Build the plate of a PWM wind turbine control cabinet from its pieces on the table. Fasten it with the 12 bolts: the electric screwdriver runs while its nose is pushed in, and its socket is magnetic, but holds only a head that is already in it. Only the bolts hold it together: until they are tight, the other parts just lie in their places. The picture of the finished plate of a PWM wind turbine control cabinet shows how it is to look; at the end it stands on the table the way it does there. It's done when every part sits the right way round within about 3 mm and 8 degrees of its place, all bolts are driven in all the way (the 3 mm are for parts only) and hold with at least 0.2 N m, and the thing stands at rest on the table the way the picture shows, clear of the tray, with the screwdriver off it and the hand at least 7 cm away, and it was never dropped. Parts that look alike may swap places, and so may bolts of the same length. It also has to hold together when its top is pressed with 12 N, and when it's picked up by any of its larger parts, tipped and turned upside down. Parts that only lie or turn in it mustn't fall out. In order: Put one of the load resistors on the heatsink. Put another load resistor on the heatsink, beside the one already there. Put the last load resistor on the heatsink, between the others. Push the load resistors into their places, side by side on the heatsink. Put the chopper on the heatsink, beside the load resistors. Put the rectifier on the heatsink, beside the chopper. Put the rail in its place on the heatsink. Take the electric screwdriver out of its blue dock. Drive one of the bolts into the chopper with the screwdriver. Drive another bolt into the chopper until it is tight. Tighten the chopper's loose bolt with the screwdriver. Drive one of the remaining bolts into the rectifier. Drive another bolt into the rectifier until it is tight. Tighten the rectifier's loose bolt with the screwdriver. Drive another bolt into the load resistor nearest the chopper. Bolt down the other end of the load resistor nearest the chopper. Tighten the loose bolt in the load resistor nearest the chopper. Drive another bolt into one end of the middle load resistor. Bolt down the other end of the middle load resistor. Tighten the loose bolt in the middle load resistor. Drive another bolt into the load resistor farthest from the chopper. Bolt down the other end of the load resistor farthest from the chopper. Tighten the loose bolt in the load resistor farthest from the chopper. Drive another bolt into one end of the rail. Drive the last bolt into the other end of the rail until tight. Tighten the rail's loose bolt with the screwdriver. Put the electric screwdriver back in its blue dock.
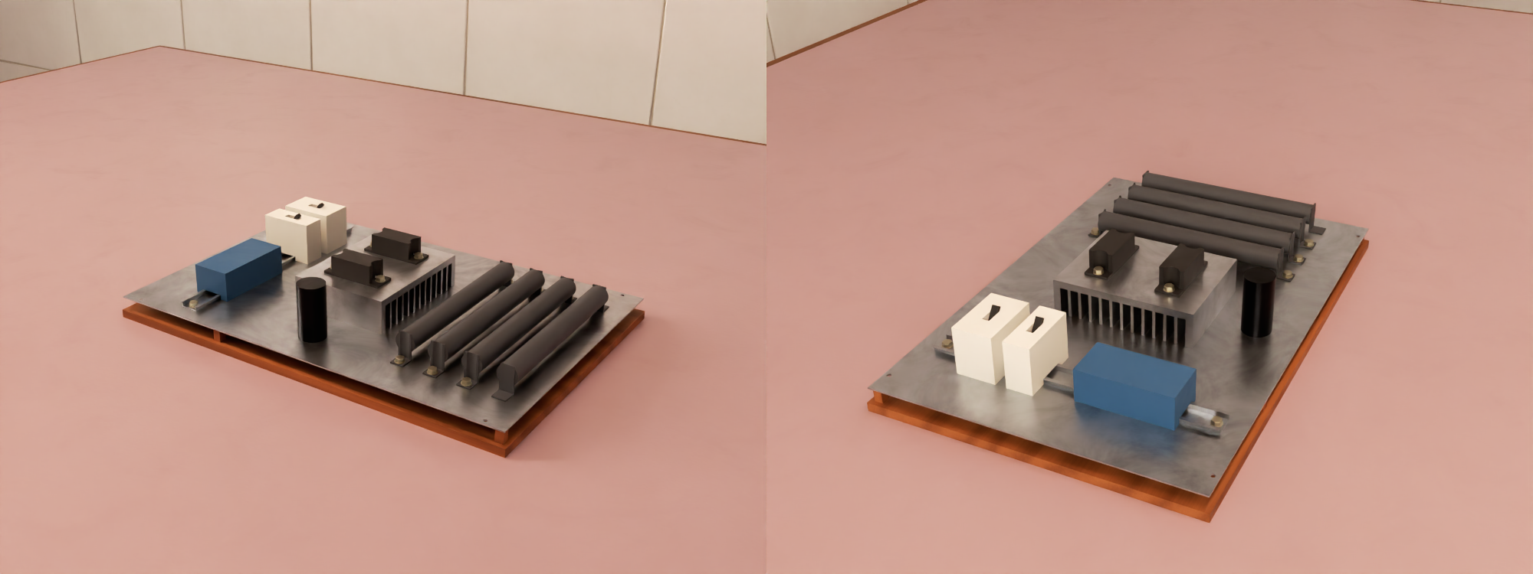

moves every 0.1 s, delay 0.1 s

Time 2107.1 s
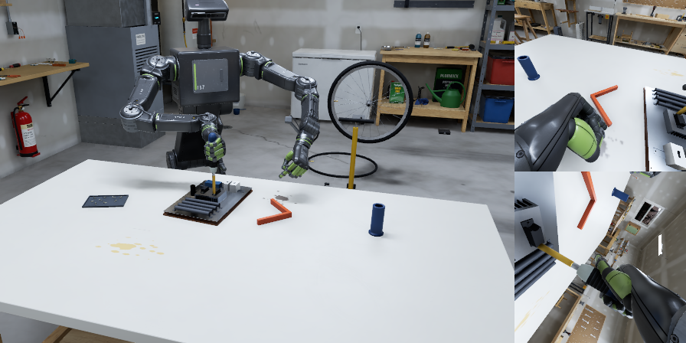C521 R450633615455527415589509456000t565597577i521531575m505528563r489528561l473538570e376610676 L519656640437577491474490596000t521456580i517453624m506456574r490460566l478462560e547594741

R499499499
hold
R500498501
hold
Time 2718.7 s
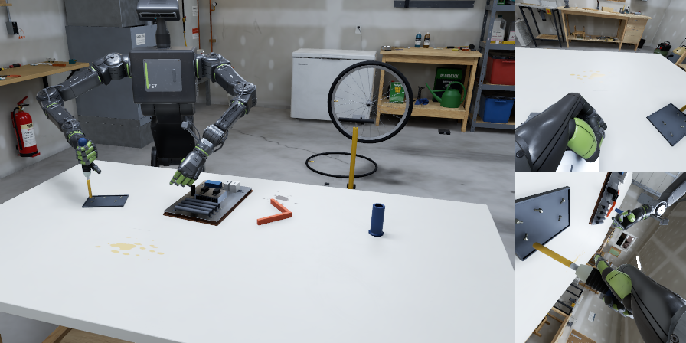C521 R340638616490526404599505491000t565597578i521530572m505529562r489528557l473537570e277603723 L421656622438577514510490599000t521456580i517453624m506456574r490460566l478462560e483594706

R500505502
R500506502
R501505502
R501504502
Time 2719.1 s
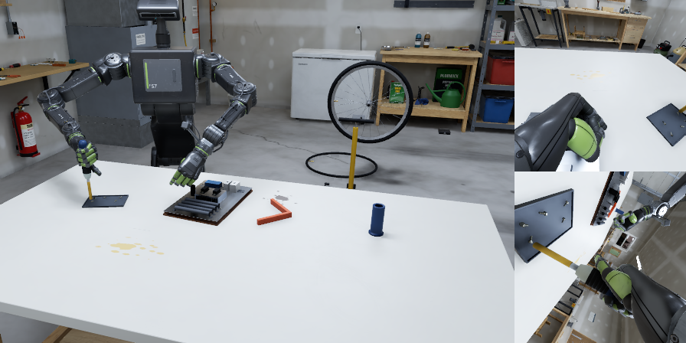C521 R340640617490526404599505491000t565597578i521530572m505529562r489528557l473537570e278605723 L421656622438577514510490599000t521456580i517453624m506456574r490460566l478462560e483594706

R501502502
R501501502
R501501501
R501500501
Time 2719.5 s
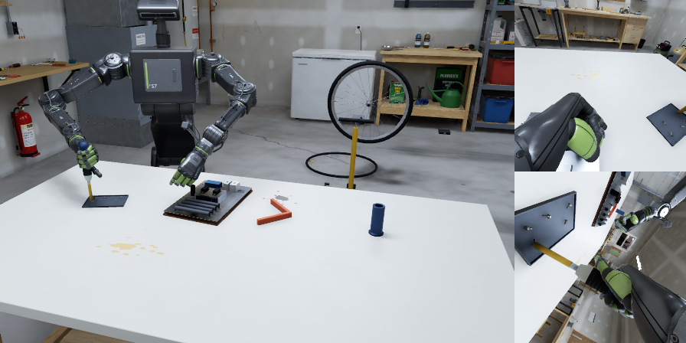C521 R340642617490526404599505491000t565597578i521530572m505529562r489528557l473537570e278607724 L421656622438577514510490599000t521456580i517453624m506456574r490460566l478462560e483594706

hold
hold
hold
hold
hold
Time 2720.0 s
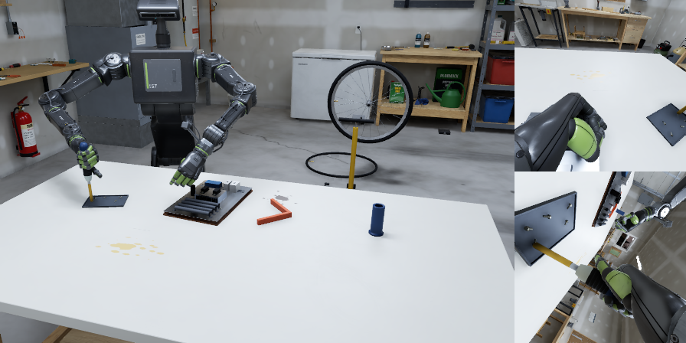C521 R340642617490527404599505491000t565597578i521530572m505529562r489528557l473537570e278607724 L421656622438577514510490599000t521456580i517453624m506456574r490460566l478462560e483594706

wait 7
R502499501500503500500
R505499500500508500500
R508499499500512500500
R509499499500515501500
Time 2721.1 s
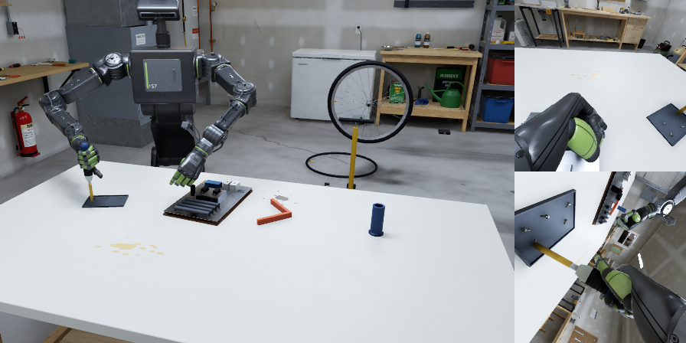C521 R341642617485527405599505485000t565597578i521530572m505529562r489528557l473537570e279608723 L421656622438577514510490599000t521456580i517453624m506456574r490460566l478462560e483594706

R509499501500518500500
R509499502500519500500
R510499502500519500500
R509499501499519500500
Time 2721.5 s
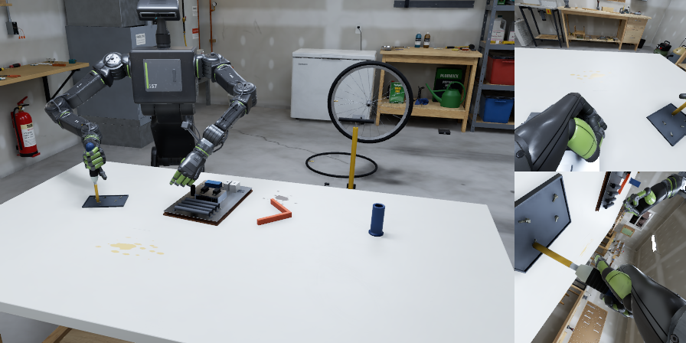C521 R344642617461527412592506461000t565597578i521530572m505529562r489528557l473537570e287615720 L421656622438577514510490599000t521456580i517453624m506456574r490460566l478462560e483594706

R510499501499519500500
R510499502500519500500
R510499502500519500500
R510499503500519500500
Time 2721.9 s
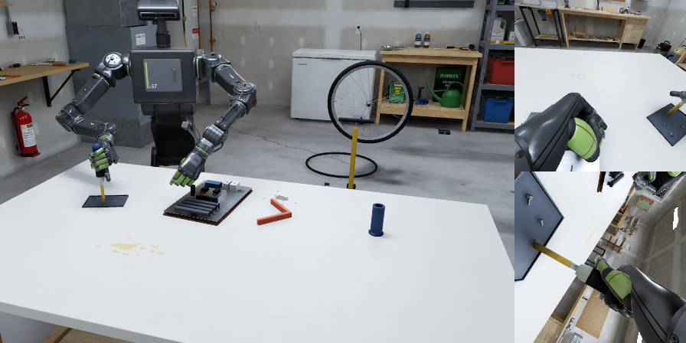C521 R347642618439527426578506438000t565597578i521530572m505529562r489528557l473537570e299622716 L421656622438577514510490599000t521456580i517453624m506456574r490460566l478462560e483594706

R511499503500519500500
R512499503500519500500
R512500503500519500500e542501487
R512500503499519501500
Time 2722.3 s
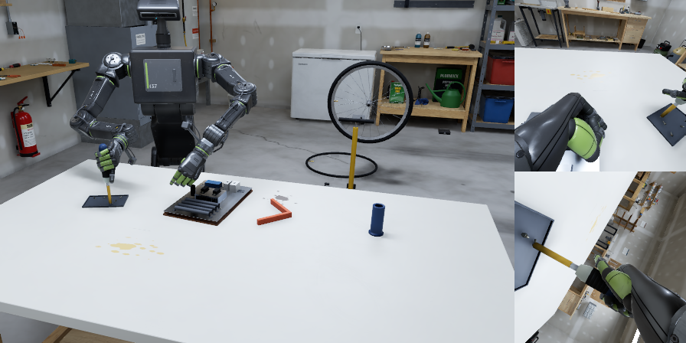C521 R351642620420527446557506418000t565597578i521530572m505529562r489528557l473537570e316626711 L421656622438577514510490599000t521456580i517453624m506456574r490460566l478462560e483594706

R512500502499518501500
R512500502500517500500
R510500502500513500500
R507500503500509500500
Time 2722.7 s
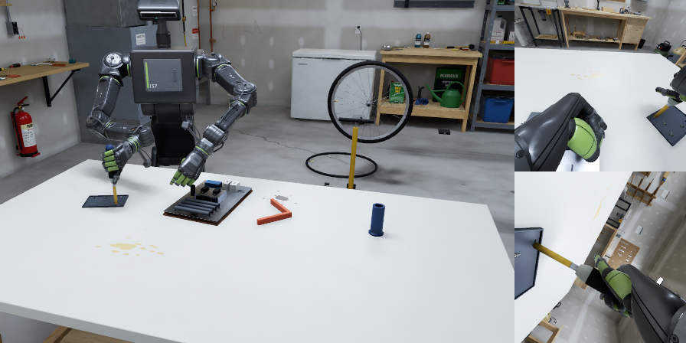C521 R355642621409526469533506406000t565597578i521530572m505529562r489528557l473537570e334624706 L421656622438577514510490599000t521456580i517453624m506456574r490460566l478462560e483594706

hold
R500500501
hold
hold
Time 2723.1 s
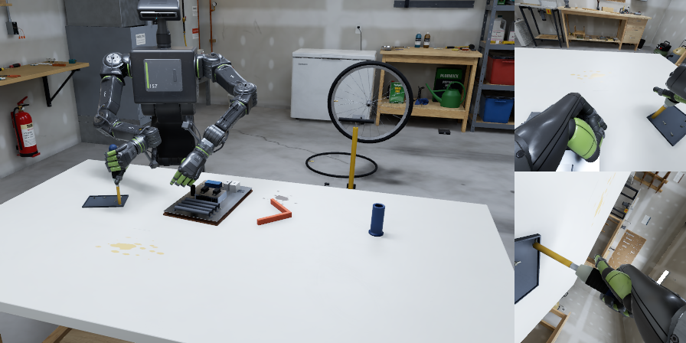C521 R358642622406526477526506404000t565597578i521530572m505529562r489528557l473537570e340623706 L421656622438577514510490599000t521456580i517453624m506456574r490460566l478462560e483594706

hold
hold
hold
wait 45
R500499497500494500500
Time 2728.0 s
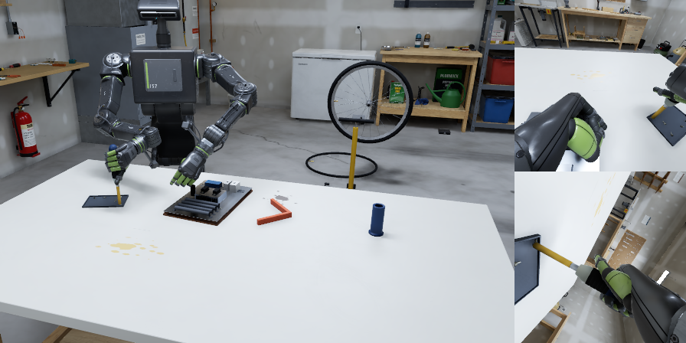C521 R358642622406526477526506404000t565597578i521530572m505529562r489528557l473537570e340623706 L421656622438577514510490599000t521456580i517453624m506456574r490460566l478462560e483594706

R501499494500488500500
R500499495500490500500
R500499497
R500498498
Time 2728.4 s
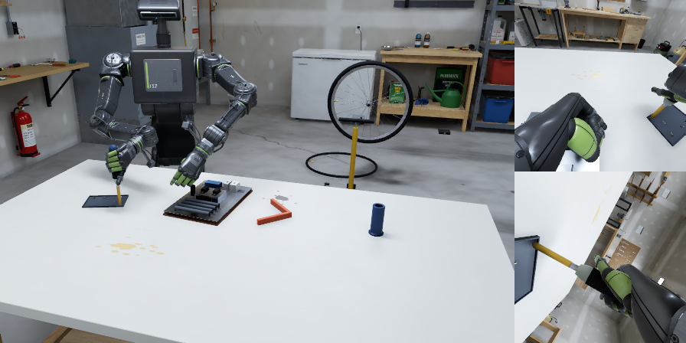C521 R358642620410527466537506407000t565597578i521530572m505529561r489528557l473537570e335624706 L421656622438577514510490599000t521456580i517453624m506456574r490460566l478462560e483594706

Ri500499496
hold
R499498500
hold
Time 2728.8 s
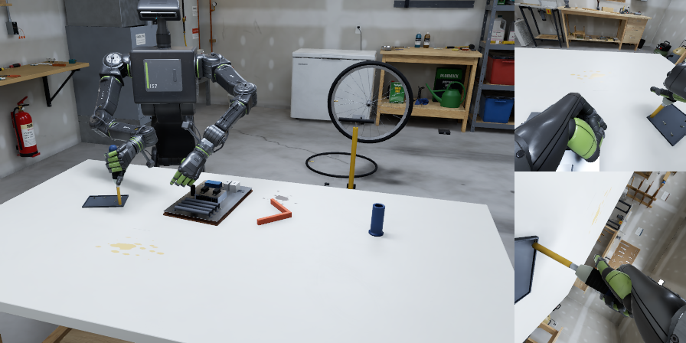C521 R359642619410527466537507407000t565597578i521530572m505529561r489528557l473537570e335624706 L421656622438577514510490599000t521456580i517453624m506456574r490460566l478462560e483594706

R499497501
hold
R499497501
R499496502499500500500
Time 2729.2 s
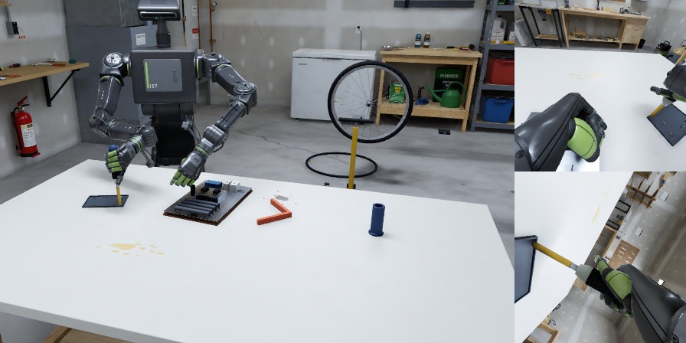C521 R359642619410526466537507407000t565597578i521530572m505529561r489528557l473537570e335624706 L421656622438577514510490599000t521456580i517453624m506456574r490460566l478462560e483594706

R499494502
R499493502
R499492502
R499492501
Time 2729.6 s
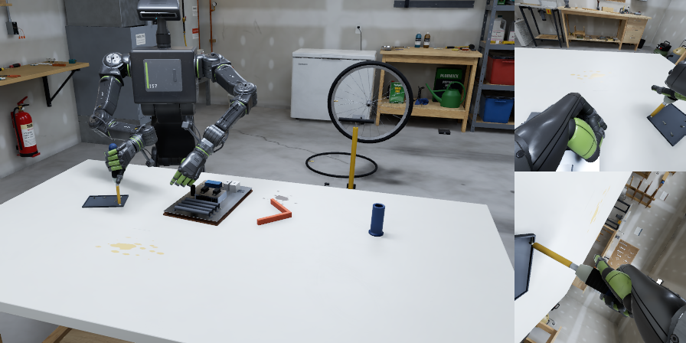C521 R358641619410526465537506407000t565597578i521530572m505529561r489528557l473537570e335624706 L421656622438577514510490599000t521456580i517453624m506456574r490460566l478462560e483594707

R500492501
R500493501
hold
hold
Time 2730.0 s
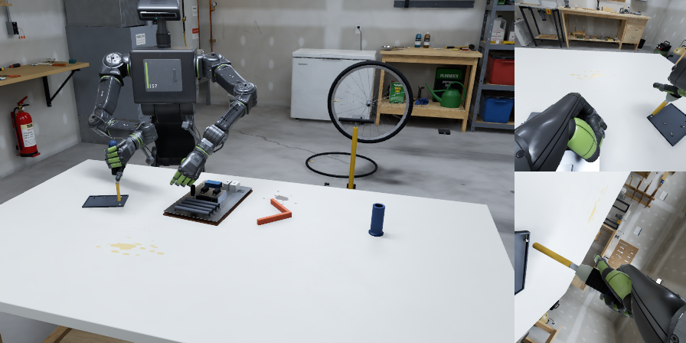C521 R359638619410526465537506407000t565597578i521530572m505529561r489528557l473537570e335623705 L421656622438577514510490599000t521456580i517453624m506456574r490460566l478462560e483594707

hold
hold
R499499501500500499500
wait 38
R496499503499500496500
R491500505497499493500
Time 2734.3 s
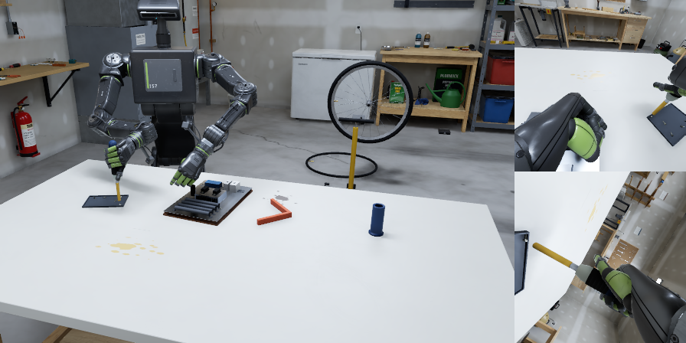C521 R358638619410526465537505407000t565597578i521530572m505529561r489528557l473537570e335623705 L421656622438577514510490599000t521456580i517453624m506456574r490460566l478462560e483594707

R485502507495498490500
R482504508494498487500
R481507508494498485500e472508512
R481509508494497485500
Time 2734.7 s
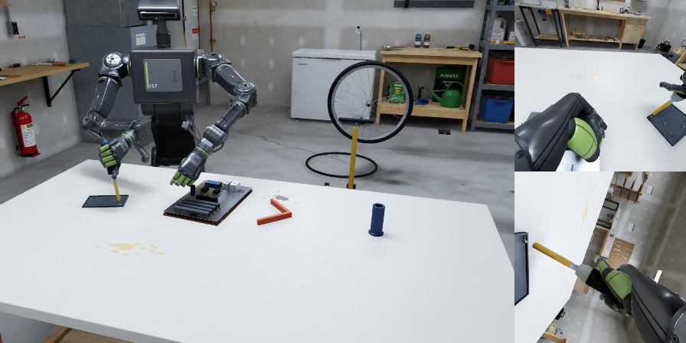C521 R353641621416538461540492409000t565597578i521530572m505529561r489528557l473537570e326627709 L421656622438577514510490599000t521456580i517453624m506456574r490460566l478462560e483594707

R481510507494497485500
R482510507493498485500
R483510507493498484500
R483511506493497484500
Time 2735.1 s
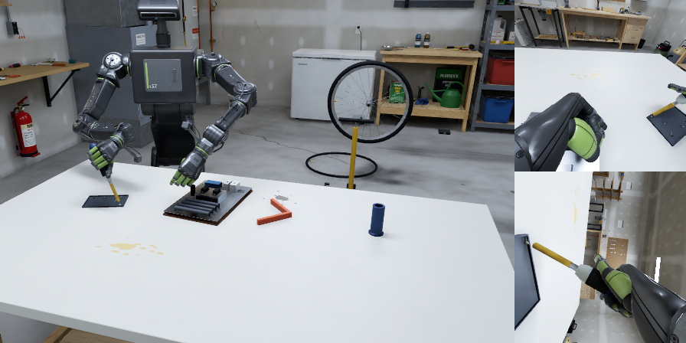C521 R345646624428552453539474412000t565597578i521530572m505529561r489528557l473537570e314631716 L421656622438577514510490599000t521456580i517453624m506456574r490460566l478462560e483594707

R483512506493497485500
R484513506494497485500
R485515505494497485500
R487516504493497485500
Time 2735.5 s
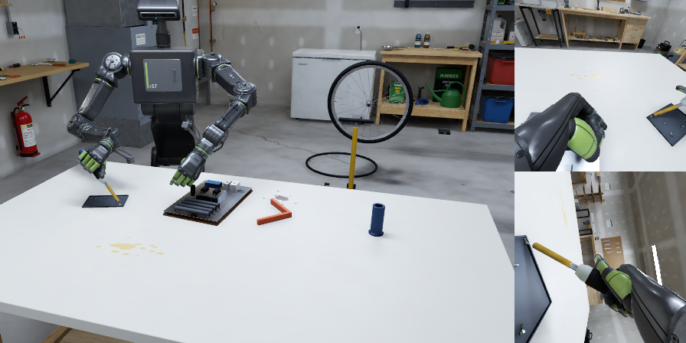C521 R339653625444562445535458417000t565597578i521530572m505529561r489528556l473537570e304633725 L421656622438577514510490599000t521456580i517453624m506456574r490460566l478462560e483594706

R488517504493497485500e487503517
R488517504494498485500
R490517503494498485500
R492515502494498487500
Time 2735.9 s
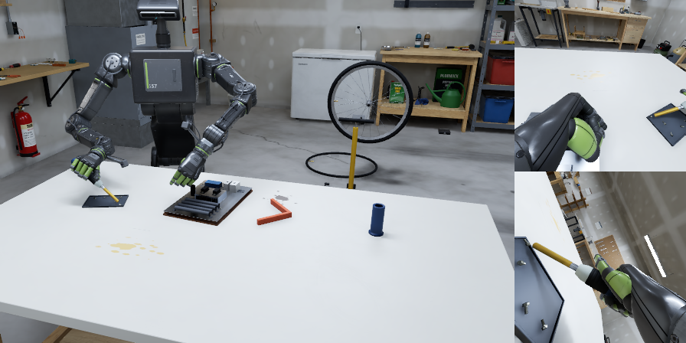C521 R334662626461567437527443423000t565597578i521530572m505529561r489528556l473537570e298635734 L421656622438577514510490599000t521456580i517453624m506456574r490460566l478462560e483594706

R495512502495498489500
R496509501497498491500
R498505501498499495500
hold
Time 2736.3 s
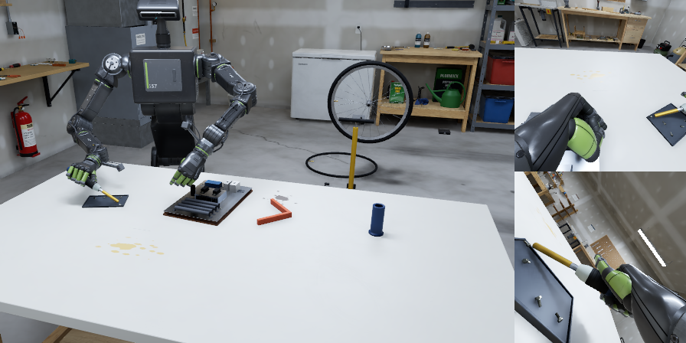C521 R332667626473568432520434427000t565597578i521530572m505529561r489528556l473537570e297638739 L421656622438577514510490599000t521456580i517453624m506456574r490460566l478462560e483594706

hold
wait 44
R500499501
R501501500501500499500
R501503500
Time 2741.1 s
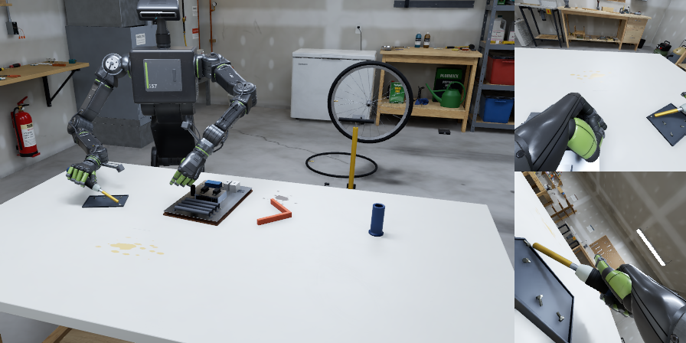C521 R332668626473567431520434428000t565597578i521530572m505529561r489528556l473537570e298638739 L421656622438577514510490599000t521456580i517453624m506456574r490460566l478462560e483594706

R502503499500500499500
R502503499
R502502499
R501501499
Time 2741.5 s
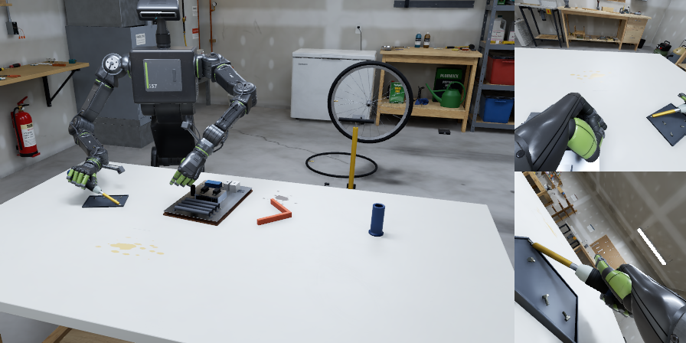C521 R333670625473568431519434427000t565597578i521530572m505529561r489528556l473537570e299639739 L421656622438577514510490599000t521456580i517453624m506456574r490460566l478462560e483594706

R501501500
hold
R501500500
R500499499
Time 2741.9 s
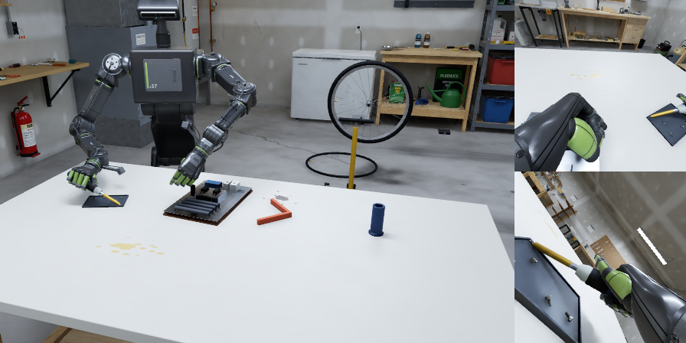C521 R334671625474568431519434428000t565597578i521530571m505529561r489528556l473537570e300639739 L421656622438577514510490599000t521456580i517453624m506456574r490460566l478462560e483594706

hold
hold
hold
hold
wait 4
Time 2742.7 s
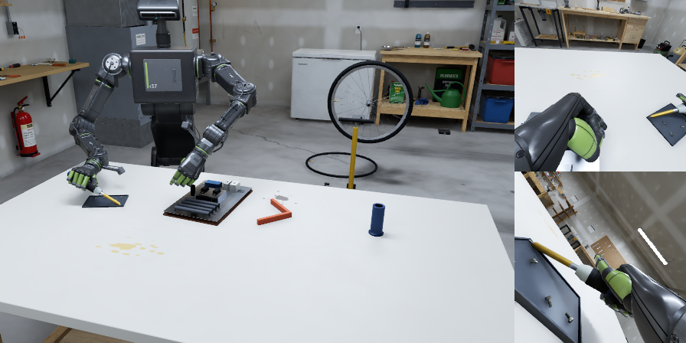C521 R334671624475568431519434428000t565597578i521530571m505529561r489528556l473537570e300639738 L421656622438577514510490599000t521456580i517453624m506456574r490460566l478462560e483594706

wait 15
R500500501503503500500
R501500501506504499500
R501501502507505499500
R501501502507505499500
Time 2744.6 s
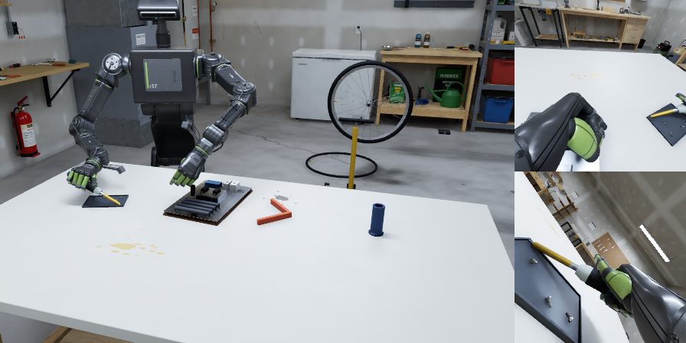C521 R334671625474571435517437424000t565597578i521530571m505529561r489528556l473537570e300639738 L421656622438577514510490599000t521456580i517453624m506456574r490460566l478462560e483594706

R501500502507505499500
R501500503507504499500
R501499504505504499500
R501499504504503500500
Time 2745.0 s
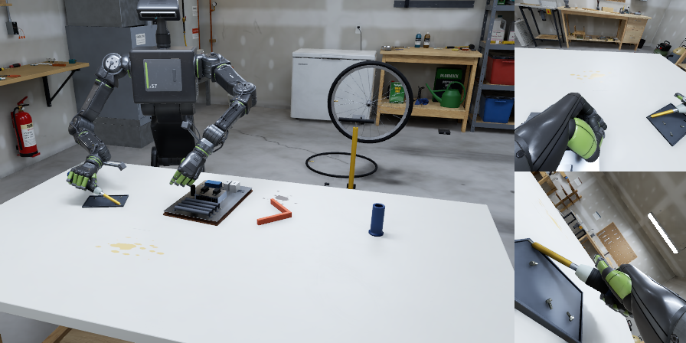C521 R334672626473578444511444418000t565597578i521530571m505529561r489528556l473537570e300638736 L421656622438577514510490599000t521456580i517453624m506456574r490460566l478462560e483594706

R501498503504503500500
R500498502503502500500
R500499501502502500500
R500500500502502500500
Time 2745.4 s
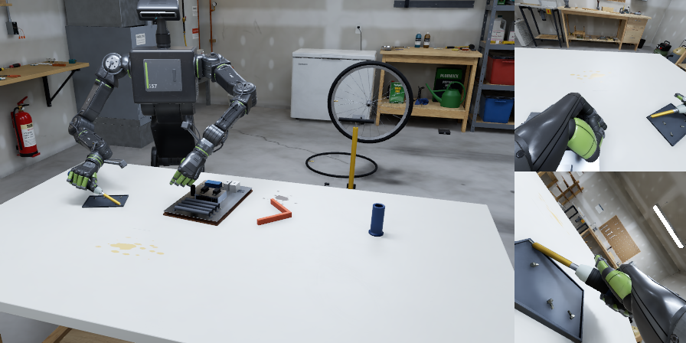C521 R334672627472581449507449414000t565597578i521530571m505529561r489528556l473537570e301638735 L421656622438577514510490599000t521456580i517453624m506456574r490460566l478462560e483594706

R500500500504502499500
R501500501505503499500
R500500502506504499500
R501499502507505499500
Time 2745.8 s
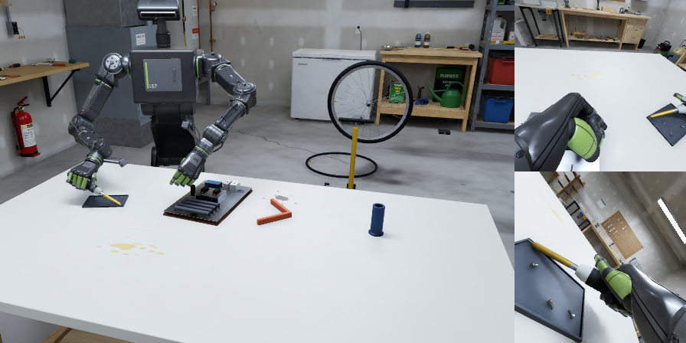C521 R334673628473584454504453412000t565597578i521530571m505529561r489528556l473537570e301637734 L421656622438577514510490599000t521456580i517453624m506456574r490460566l478462560e483594706

R501499503508505499500e504497489
R501500503507505499500
R500500502505504499500
R500499502502502500500
